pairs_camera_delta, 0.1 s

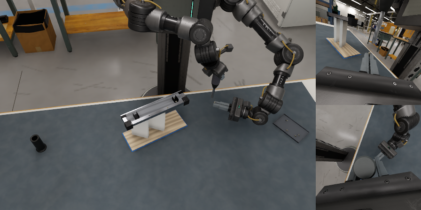R 260 -133 1133, 40 28 87, 63 61 -49, 37. L 283 -4 1274, -94 -25 22, 34 -76 55, 2. Base. Camera 1099, 1 -62 -78

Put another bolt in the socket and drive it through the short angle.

R: position x=-1 y=-1 z=-1 rotation rx=+0.0 ry=+0.1 rz=+0.0 grip=-10 | L: position x=-19 y=-10 z=+1 rotation rx=-1.8 ry=-0.8 rz=+2.6 grip=-2 | base forward=+0 left=+0 turn_left=+0.0
